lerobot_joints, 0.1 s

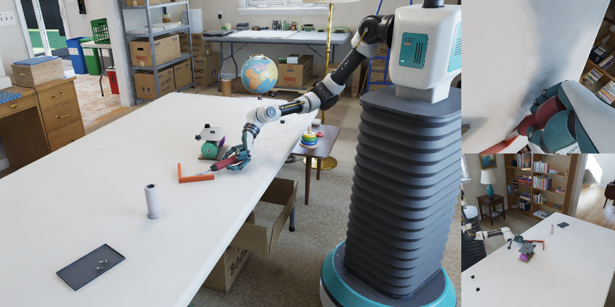R joints 6 32 87 60 -44 -147, 552 -409 37, 93 -23 -29, 2 81 -59, 22, tips 16 30 124, 24 65 125, 7 68 125, -10 43 56, -22 42 51. Torso joints 357. Base. Camera 1286 648 682, -52 -74 -43, -80 59 -4
{"j1.pos": 6.4, "j2.pos": 32.4, "j3.pos": 87.1, "j4.pos": 60.3, "j5.pos": -43.7, "j6.pos": -146.8, "grip.pos": 23, "thumb_x.pos": 15.9, "thumb_y.pos": 29.5, "thumb_z.pos": 123.8, "index_x.pos": 24.1, "index_y.pos": 65.4, "index_z.pos": 125.2, "middle_x.pos": 6.7, "middle_y.pos": 68.2, "middle_z.pos": 124.7, "ring_x.pos": -10.1, "ring_y.pos": 42.6, "ring_z.pos": 55.8, "little_x.pos": -21.8, "little_y.pos": 41.8, "little_z.pos": 50.9, "t1.pos": 356.6, "forward.pos": 0.0, "left.pos": 0.0, "turn_left.pos": 0.0}

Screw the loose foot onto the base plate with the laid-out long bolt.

{"j1.pos": 7.7, "j2.pos": 32.1, "j3.pos": 85.7, "j4.pos": 60.6, "j5.pos": -44.1, "j6.pos": -147.6, "grip.pos": 8, "thumb_x.pos": 15.4, "thumb_y.pos": 47.5, "thumb_z.pos": 117.8, "index_x.pos": 22.6, "index_y.pos": 57.0, "index_z.pos": 122.6, "middle_x.pos": 5.9, "middle_y.pos": 56.7, "middle_z.pos": 119.9, "ring_x.pos": -10.2, "ring_y.pos": 42.8, "ring_z.pos": 55.6, "little_x.pos": -21.4, "little_y.pos": 41.8, "little_z.pos": 50.9, "t1.pos": 356.7, "forward.pos": 0.0, "left.pos": -0.1, "turn_left.pos": 0.0}
